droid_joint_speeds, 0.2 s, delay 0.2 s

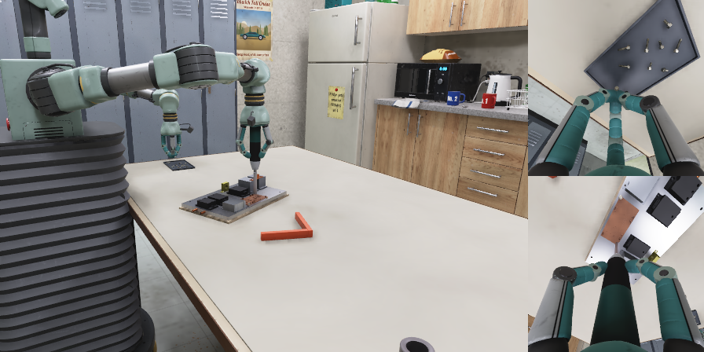R joints 104 41 -107 82 -110 100 74, 567 -277 155, 3 1 -100, -42 91 -1, 26, tips 0 -22 145, 21 11 145, -15 11 145. L joints 90 55 -104 100 -120 91 -82, 484 327 38, 0 0 -100, -20 -98 0, 0, tips 0 4 145, 4 -1 145, -5 -4 146. Torso joints 284. Base. Camera -10 -1335 421, 48 83 -27, 87 -50 1

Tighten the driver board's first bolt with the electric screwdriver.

[0.00, 0.00, 0.00, 0.00, 0.00, 0.00, 0.00, 0.92, 0.000, 0.000, 0.000, 0.000, 0.000, 0.000, 0.000, 0.000, 0.000, 0.00, 0.00, 0.00, 0.00, 0.00, 0.00, 0.00, 0.68, 0.000, 0.000, 0.000, 0.000, 0.000, 0.000, 0.000, 0.000, 0.000, 0.000, 0.000, 0.000, 0.00]
